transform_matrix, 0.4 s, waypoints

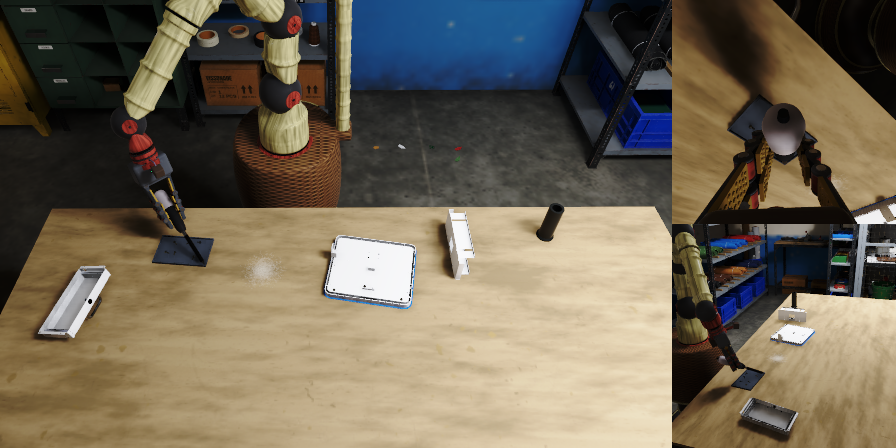R 421 -272 846, 25 23 -94, -65 76 1, 29. Base. Camera 1373 171 1893, -66 0 -75, 0 100 0
matrix: -0.713 -0.654 0.251 0.421 -0.614 0.756 0.226 -0.272 -0.338 0.007 -0.941 0.846; gripper: 0.029
base: 0.000 0.000 0.000

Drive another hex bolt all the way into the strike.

matrix: -0.712 -0.656 0.251 0.419 -0.614 0.755 0.230 -0.271 -0.340 0.010 -0.940 0.846; gripper: 0.000
base: 0.000 -0.001 0.000
